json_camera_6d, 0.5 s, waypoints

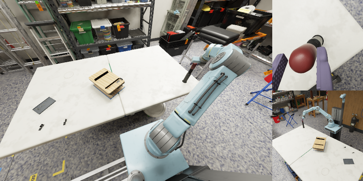R 544 -234 806, 9 18 98, 99 13 -12, 46. Base. Camera 709, 0 -62 -78
{"arm": {"position": [0.544, -0.234, 0.806], "rotation": [0.144, -0.976, 0.166, 0.985, 0.125, -0.116], "gripper": 0.046}, "base": [0.000, 0.000, 0.000]}

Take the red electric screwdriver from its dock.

{"arm": {"position": [0.544, -0.222, 0.821], "rotation": [0.144, -0.976, 0.166, 0.985, 0.125, -0.117], "gripper": 0.047}, "base": [0.000, 0.000, 0.000]}
